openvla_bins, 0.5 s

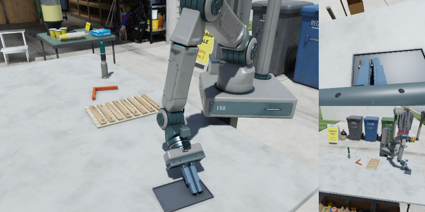R 102 234 737, 30 87 -38, -93 17 -34, 6. Base. Camera 556, 0 -90 -44

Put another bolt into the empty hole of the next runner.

124 99 127 136 127 131 0 128 128 128
